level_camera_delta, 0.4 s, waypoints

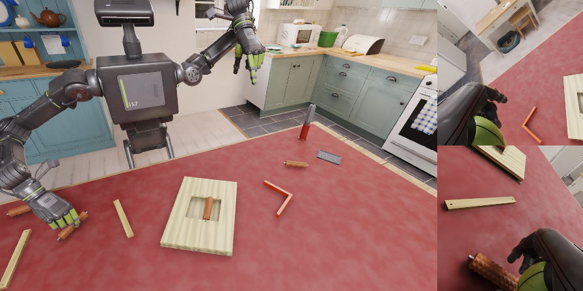R -498 643 421, -1 100 0, 94 1 -33, 26, tips 15 18 125, 15 75 126, 6 43 74, -9 40 66, -22 39 59. L 92 206 689, 0 100 0, -43 0 90, 72, tips 15 12 123, 15 -105 124, 6 -44 74, -10 -40 66, -21 -39 60. Base. Camera 681, 2 58 81, 100 -3 0

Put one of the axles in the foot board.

R500512502500500500499t500500500i500500500m500500500r500500500l500500500 L500500500500500500499t500500500i500500501m500500500r499500501l500500500
